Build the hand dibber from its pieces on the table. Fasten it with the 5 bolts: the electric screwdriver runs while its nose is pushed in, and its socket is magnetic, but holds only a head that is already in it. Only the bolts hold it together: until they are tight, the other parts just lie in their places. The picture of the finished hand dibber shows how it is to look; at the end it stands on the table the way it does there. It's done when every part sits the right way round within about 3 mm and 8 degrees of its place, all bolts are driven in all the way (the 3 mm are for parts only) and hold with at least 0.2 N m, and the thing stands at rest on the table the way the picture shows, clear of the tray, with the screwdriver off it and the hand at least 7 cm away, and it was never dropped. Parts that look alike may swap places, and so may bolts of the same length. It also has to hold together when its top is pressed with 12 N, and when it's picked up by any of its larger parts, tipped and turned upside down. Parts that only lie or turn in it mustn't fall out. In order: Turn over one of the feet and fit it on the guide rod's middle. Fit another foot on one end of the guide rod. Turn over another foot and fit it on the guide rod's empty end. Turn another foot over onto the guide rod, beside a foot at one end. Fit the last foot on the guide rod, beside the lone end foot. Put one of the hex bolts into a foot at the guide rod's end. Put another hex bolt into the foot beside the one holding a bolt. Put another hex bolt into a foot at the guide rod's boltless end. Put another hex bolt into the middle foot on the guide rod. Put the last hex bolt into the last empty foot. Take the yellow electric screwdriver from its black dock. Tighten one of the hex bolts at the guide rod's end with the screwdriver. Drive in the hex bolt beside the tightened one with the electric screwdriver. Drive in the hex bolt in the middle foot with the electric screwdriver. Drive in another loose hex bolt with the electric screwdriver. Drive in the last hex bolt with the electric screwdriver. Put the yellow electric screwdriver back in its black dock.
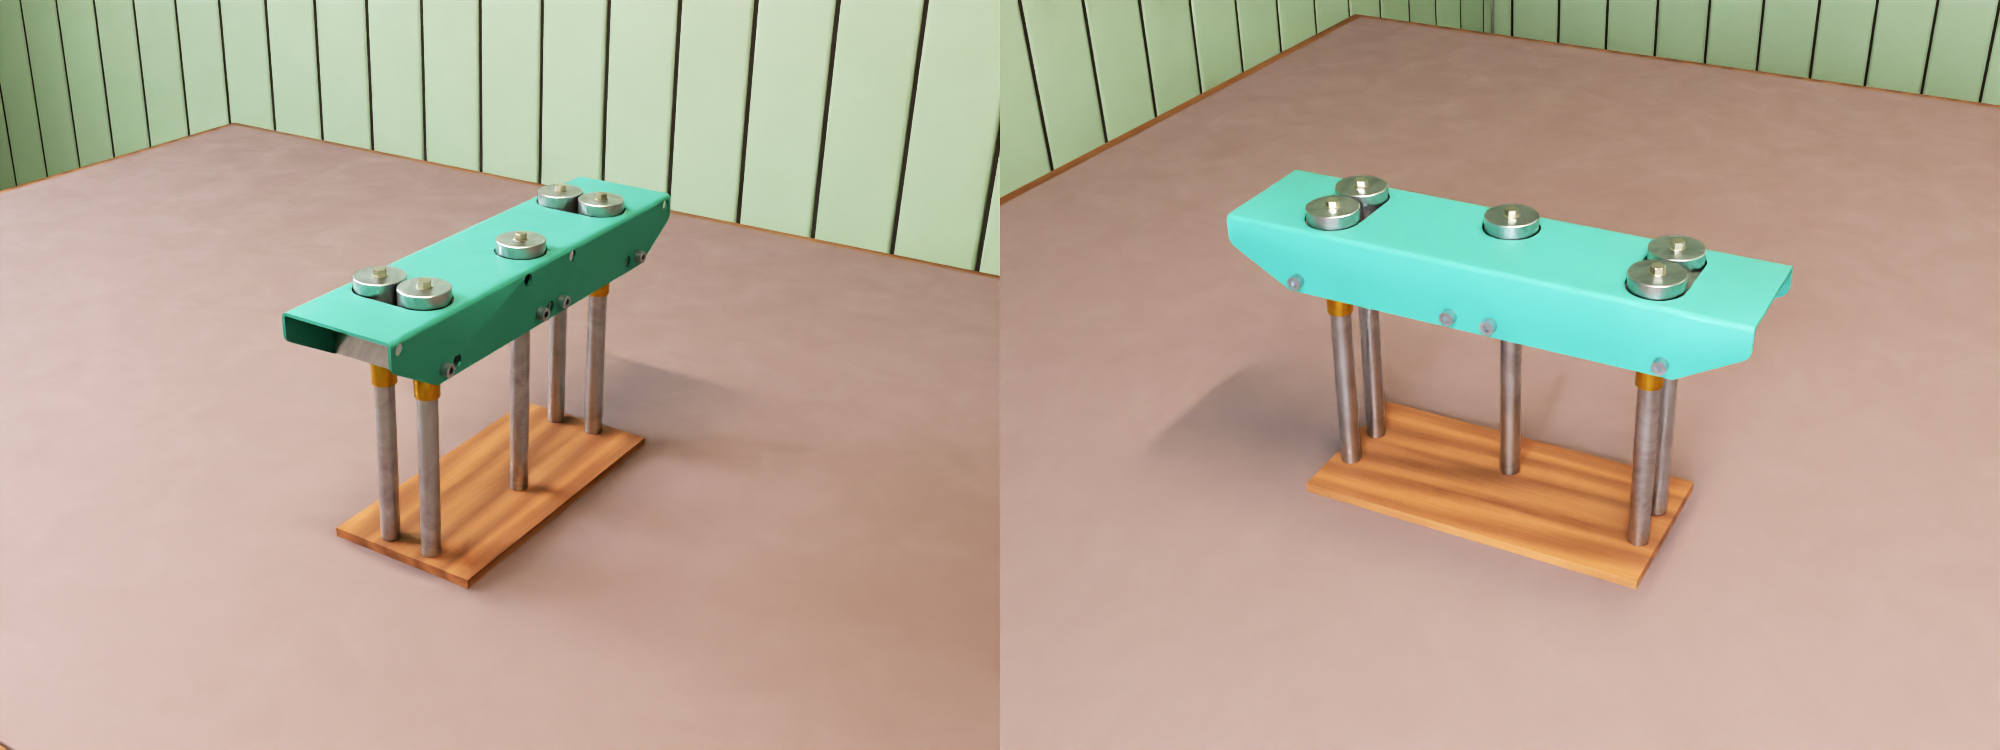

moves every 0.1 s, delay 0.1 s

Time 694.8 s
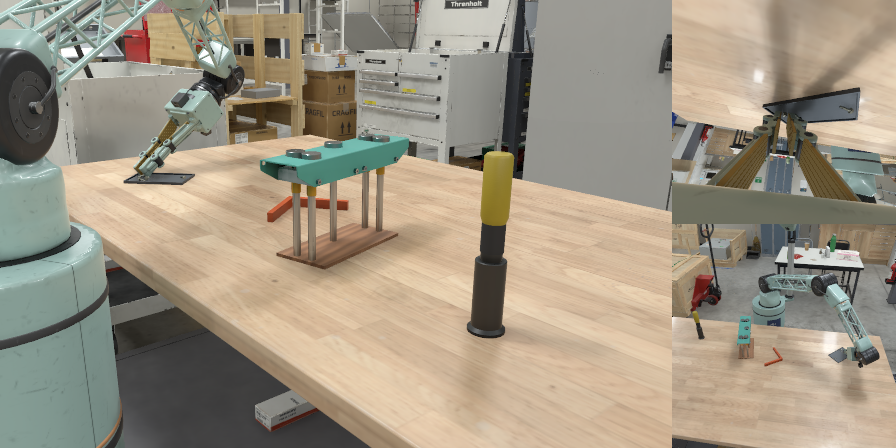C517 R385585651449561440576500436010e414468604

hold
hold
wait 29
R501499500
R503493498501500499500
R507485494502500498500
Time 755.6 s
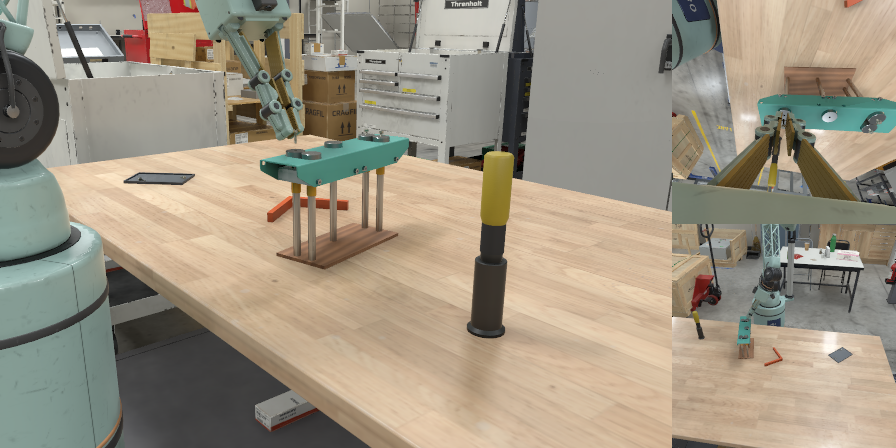C517 R483537506535587465571500570008e414366483

R501505501
R500505501
R500505500
hold
R500502500
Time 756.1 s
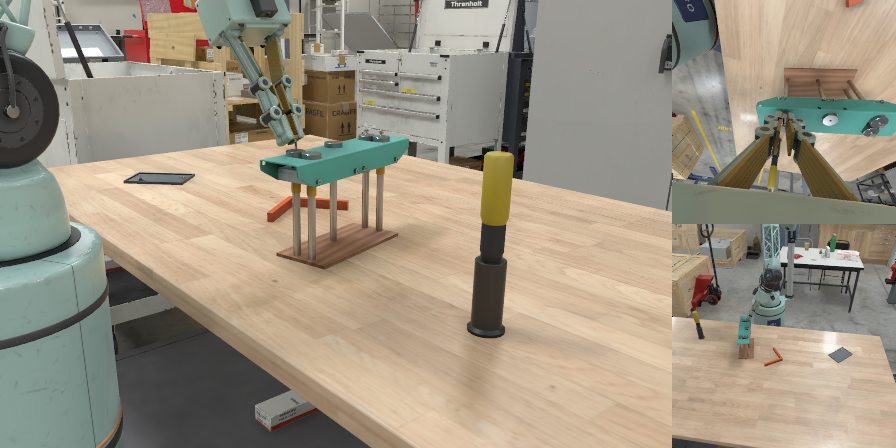C517 R483540507535587465571500570008e416366485

hold
R501501501
R500500500
hold
R499501500
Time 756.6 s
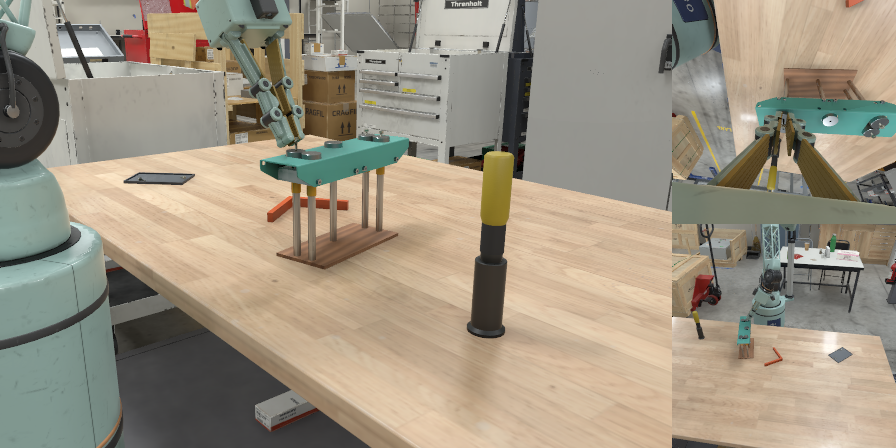C517 R483540507535587465571500570008e416366486

R499501500
R499501499
hold
R501500499
hold
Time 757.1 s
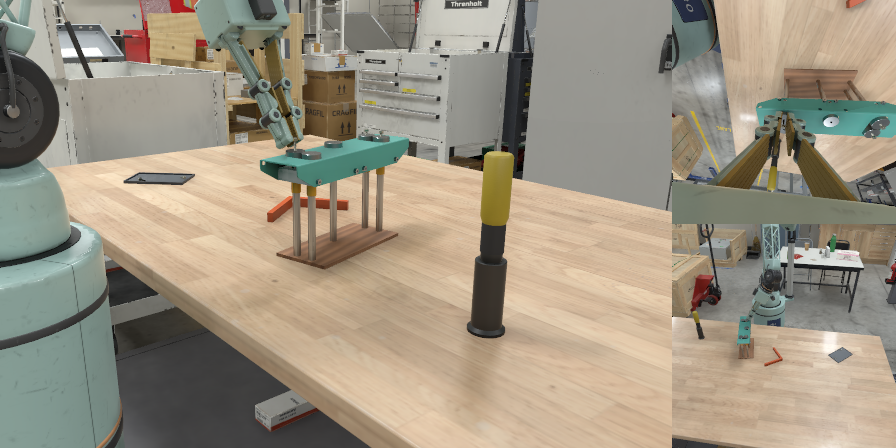C517 R483540507535587465571500571008e416366486

R501501500
R501501501
hold
hold
R500501500
